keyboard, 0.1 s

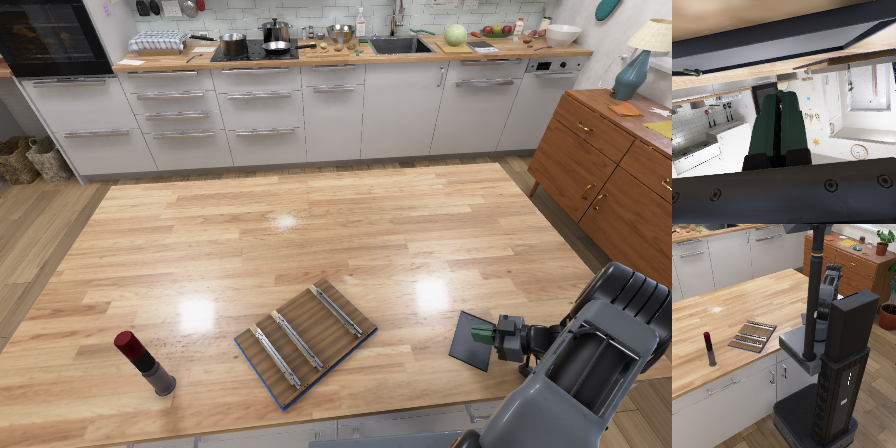R 362 776 423, -77 49 41, -47 0 -88, 2. Base. Camera 829, 0 68 73, 100 0 0

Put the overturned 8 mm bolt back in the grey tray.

> f4 z3
